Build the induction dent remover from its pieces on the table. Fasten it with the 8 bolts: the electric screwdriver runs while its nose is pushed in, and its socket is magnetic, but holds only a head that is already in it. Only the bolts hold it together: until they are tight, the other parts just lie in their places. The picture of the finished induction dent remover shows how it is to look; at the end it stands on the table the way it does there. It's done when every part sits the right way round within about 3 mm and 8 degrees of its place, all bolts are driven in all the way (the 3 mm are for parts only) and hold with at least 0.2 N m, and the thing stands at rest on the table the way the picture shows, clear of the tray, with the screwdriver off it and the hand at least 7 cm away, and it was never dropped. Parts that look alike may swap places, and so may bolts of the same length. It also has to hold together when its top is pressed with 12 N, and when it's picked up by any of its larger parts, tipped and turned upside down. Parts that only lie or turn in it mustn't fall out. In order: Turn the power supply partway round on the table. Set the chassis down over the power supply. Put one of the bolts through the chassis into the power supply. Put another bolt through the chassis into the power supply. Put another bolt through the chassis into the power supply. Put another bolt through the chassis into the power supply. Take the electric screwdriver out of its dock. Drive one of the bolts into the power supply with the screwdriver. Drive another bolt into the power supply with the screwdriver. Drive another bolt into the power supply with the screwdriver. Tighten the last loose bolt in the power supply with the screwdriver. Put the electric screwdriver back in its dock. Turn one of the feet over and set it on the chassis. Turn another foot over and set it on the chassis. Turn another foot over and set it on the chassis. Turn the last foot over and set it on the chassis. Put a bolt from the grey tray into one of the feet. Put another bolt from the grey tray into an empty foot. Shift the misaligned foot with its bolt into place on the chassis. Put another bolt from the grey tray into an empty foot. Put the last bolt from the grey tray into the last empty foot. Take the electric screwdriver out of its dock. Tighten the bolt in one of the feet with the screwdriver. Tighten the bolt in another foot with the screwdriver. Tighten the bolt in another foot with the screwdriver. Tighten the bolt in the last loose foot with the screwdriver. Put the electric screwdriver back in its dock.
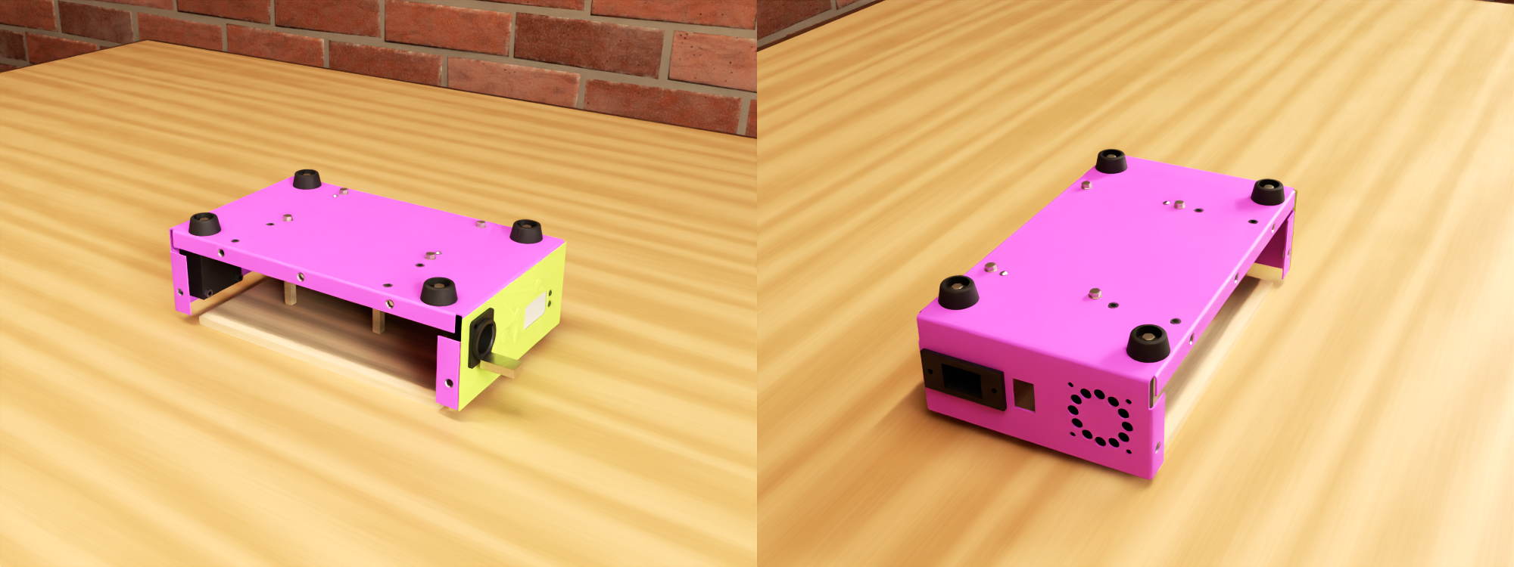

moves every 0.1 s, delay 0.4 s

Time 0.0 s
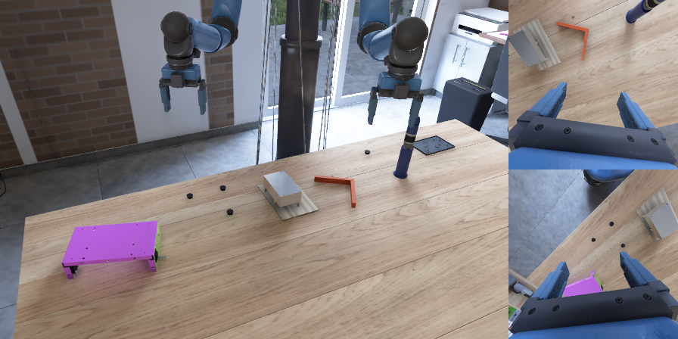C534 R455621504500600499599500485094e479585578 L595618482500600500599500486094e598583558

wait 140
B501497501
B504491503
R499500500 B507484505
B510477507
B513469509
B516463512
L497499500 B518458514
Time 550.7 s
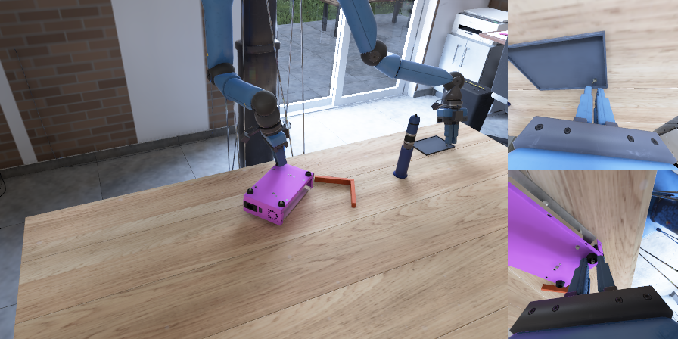C534 R528675521526596510461501592018e475623585 L694688576504590458599501511009e617613615

hold
hold
R499496499
R499492499
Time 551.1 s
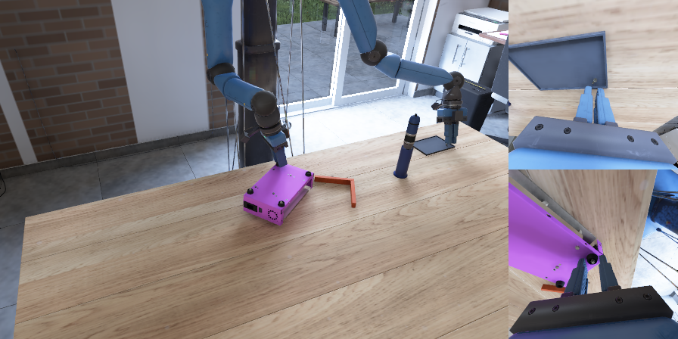C534 R528675521526596510461501592028e475623585 L694688576504590458599501511009e617613615

R500493500
hold
hold
R500500500
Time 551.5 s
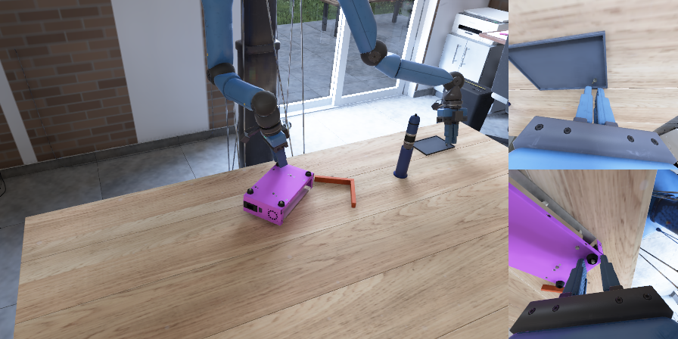C534 R527674521526596510461501592028e475623585 L694688576504590457599501511009e617613615

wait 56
L499501501
L498504501
L498506501
L498506500
L499505500
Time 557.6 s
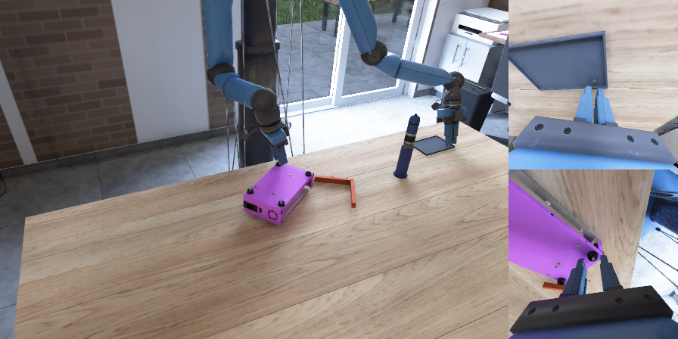C534 R528673521526596510461501592028e475623585 L694688576504590458599501511009e617613615

L499504500
hold
hold
hold
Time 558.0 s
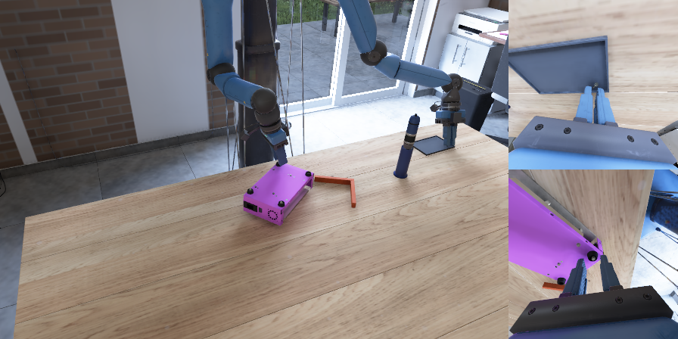C534 R528673521526596510461501592028e475623585 L693690576504590457599501511009e617613615

hold
hold
L500500500500500500497
hold
hold
L500500500500500500507
L500500500500500500497
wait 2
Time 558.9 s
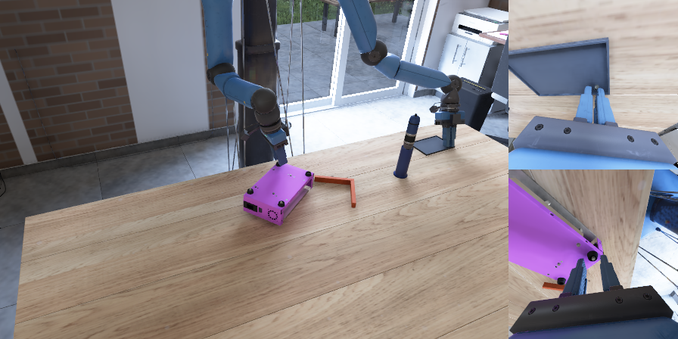C534 R527673521526596510461501592028e475623585 L693691576504590457599501511009e617613615

L500500500500500500497
hold
hold
hold
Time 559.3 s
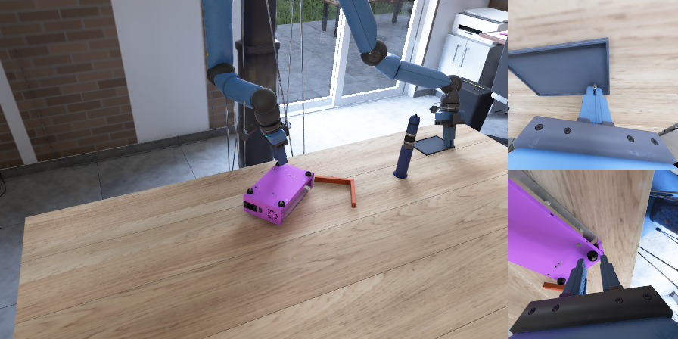C534 R527673521526596510461501592028e475623585 L693691576504590458599501511006e617613615

hold
hold
hold
hold
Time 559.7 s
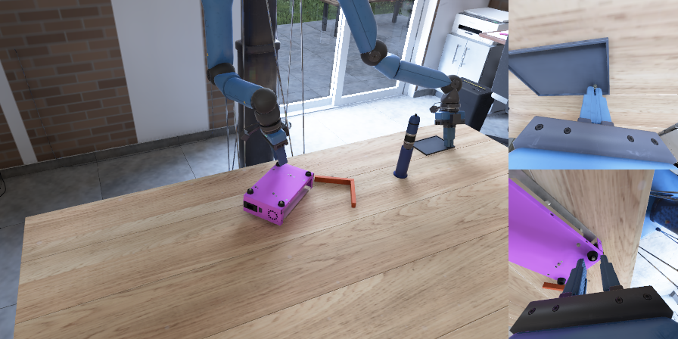C534 R527673521526596510461501592028e475623585 L693691576504590458599501511002e617613615

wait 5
R500499500
R500497500 L500498501
R501495500 L499494500
R502492500 L496491499500498501500
R506491502500499501503 L490490496500495505500
R514491504500497501500 L480490493500490510500
R523492506500496501491 L469492489501484515500
R531493508501495501500 L458495483502478519500
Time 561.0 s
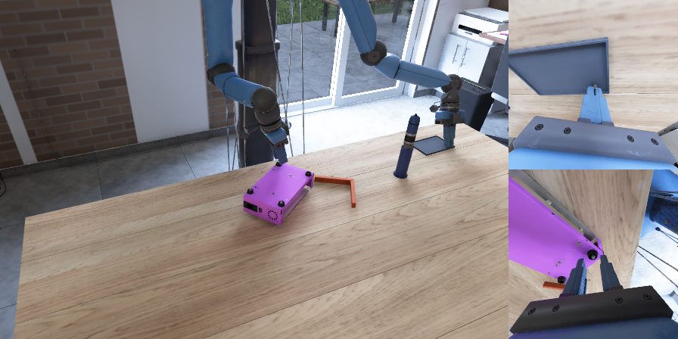C534 R528671521526596510461501592028e475623585 L693690576504590458599501512002e616614615

R535494509502494499483 L452497480502475522500
R536494508502494497500 L449497480503474524500
R535495508503494496500 L448496480503473524500
R535495508504494495500 L447494480504473524500
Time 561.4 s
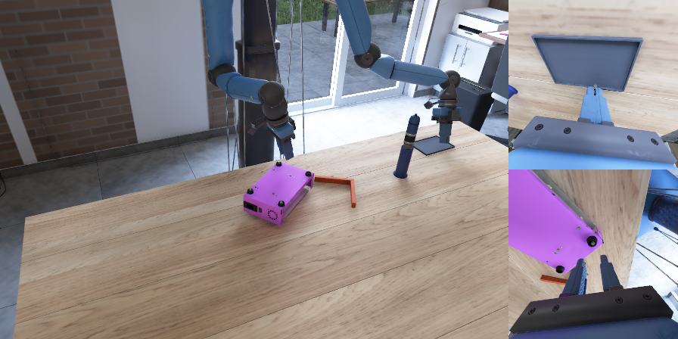C534 R534668522524596511458501591031e477623582 L684686573498591458595514527002e610616615

R535495508504495494500 L446492481504474524500
R536495509504495494500 L445492481505474524500
R537495511503495494500 L446492482506475524500
R536494511503495494500 L449491483507476524500
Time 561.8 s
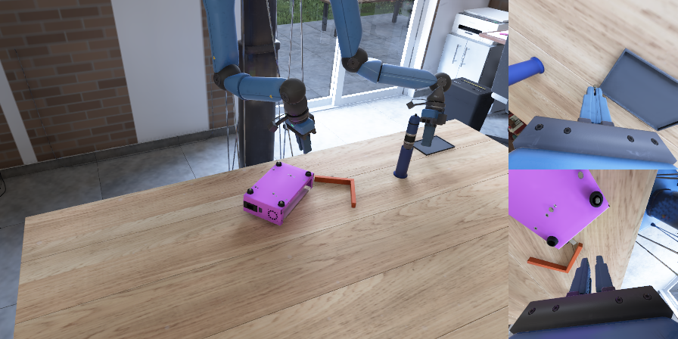C534 R550666527526595516450499586014e482622576 L663684564484589458567541562002e598620615

R535495511504495494500 L451490485509476525500
R536495510503496495500 L451489486509477526500
R535494510503496495500 L452488485509478526500
R533494510503496495500 L452488485509478527500
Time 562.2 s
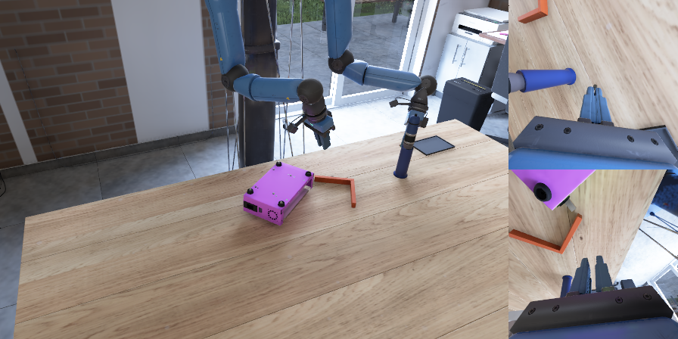C534 R566663531532592524443499582014e489621571 L639681555470584455519551584002e587622618

R530495510503496495500 L454488485508479528500
R528495509502497495500 L458488486508481527500
R523498507502498496500 L465489489507484524500
R516502506502498497500 L475491493504488518500
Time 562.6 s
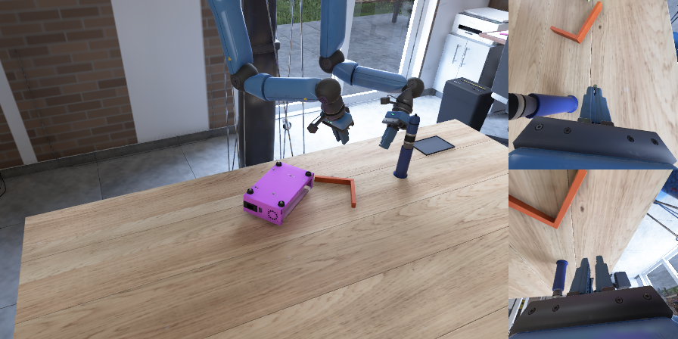C534 R582661536537588531437499578014e498619566 L618676548456576453470537588002e579623621

R510504504 L486494496502493511500
R504505502 L494498498
R501504500 L498500499500499501500
hold
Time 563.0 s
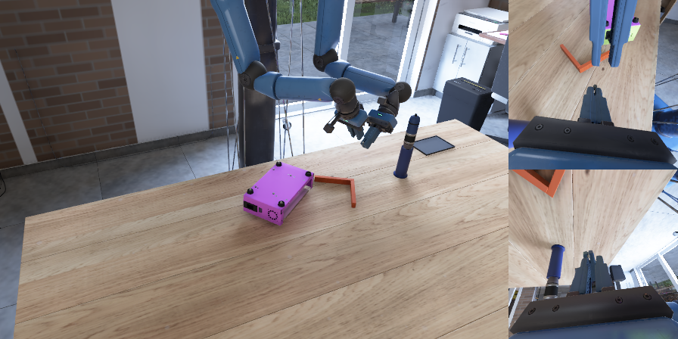C534 R595660541541583537433500574014e505616563 L598671541442561446434505575002e573623626

hold
hold
hold
hold
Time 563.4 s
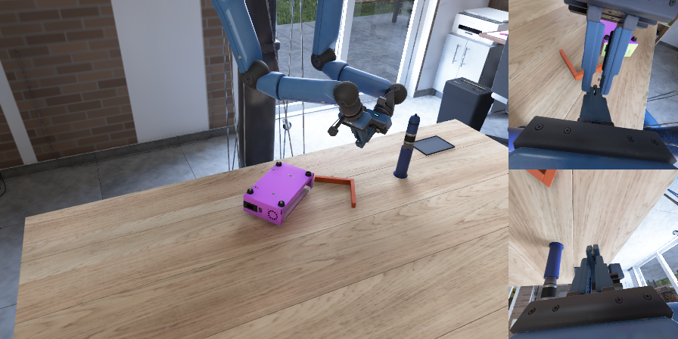C534 R597662541541583538432500574014e506616563 L596670540441557444431500572002e572623627

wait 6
R500500500
R499502501
R499504501
R499505501
R499505500
R499503500
hold
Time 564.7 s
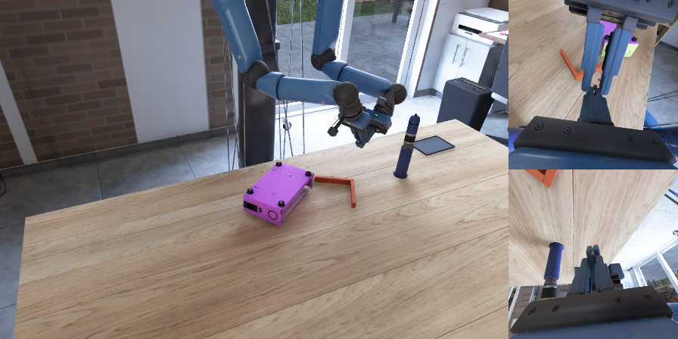C534 R597662541542583537432501574014e506616563 L596670540441557443431500572002e572623627

R500500500500500500486
hold
hold
hold
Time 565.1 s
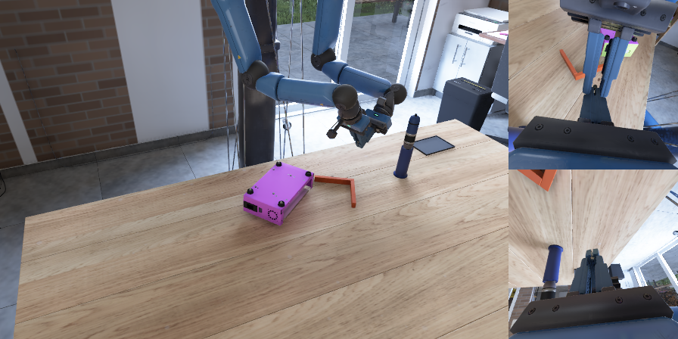C534 R596664542541583538432501574014e505616563 L596670540441557443431500572002e572623627

hold
hold
hold
hold
hold
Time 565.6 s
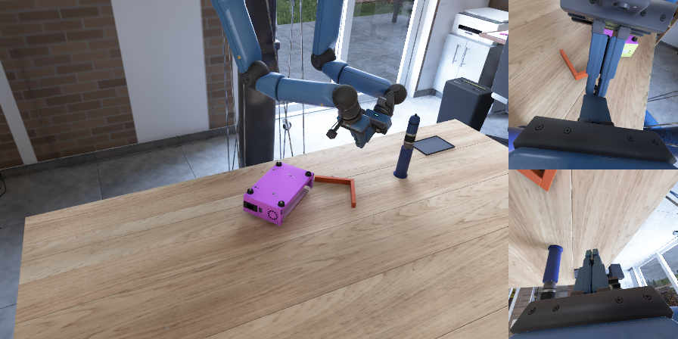C534 R596664542541583538432500574006e505616563 L596670540441557443431500572002e572623627

hold
hold
hold
L500500500500500500520
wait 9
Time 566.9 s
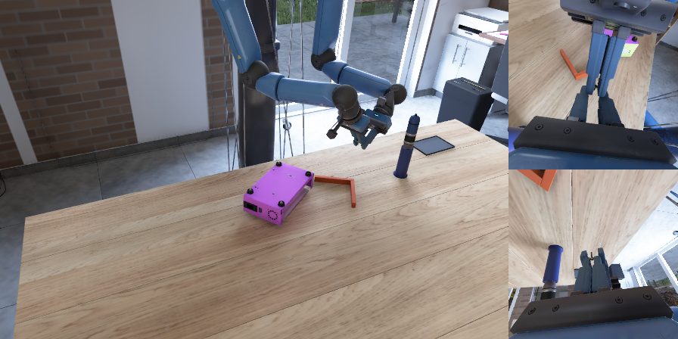C534 R596664542541583538432500574006e505616563 L596670540441557443431500572022e572623627

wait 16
R499499500 L501498501
R499497500 L502497502
R500496500 L504496504
R500495500 L506494506500501499504
R496494497 L508492506498505495500
R491495494 L509491504495508490520
R486498491 L508490502493513485500
R483501487500499500500 L506490499491517480518
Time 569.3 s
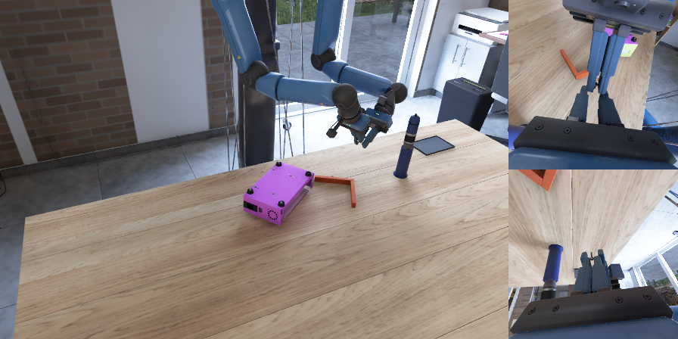C534 R596663542541583538432500574006e505616563 L597668542441558443431500572022e572623627

R481502486501499501500 L505489497490519477500
R480501486501499501500 L505488498489520476500
R479501485 L507488498489521476500
R479501484 L509488498490521476500
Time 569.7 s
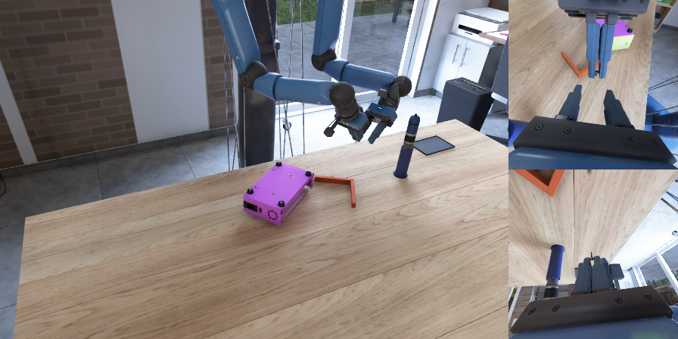C534 R593661539542583537432501574006e503616563 L600665543443563447442514580042e573623626

R479502484 L513488498492521476500
R479502484 L519488497493521475500
R478501484 L522486496492522475500
R476500484500499500500 L522484496492522475500
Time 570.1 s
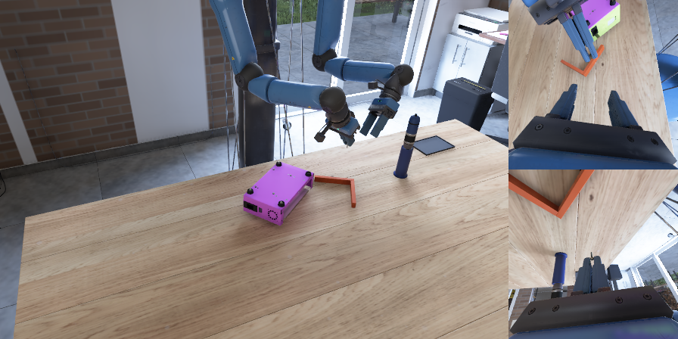C534 R583662531540583539431499573006e499617561 L603659542454576453485545588058e574623625

R474499485 L522480496492521475500
R476499486 L521477496492520476500
R478499485 L521476499493521475500
R480500483500501500500 L523476501495521474500
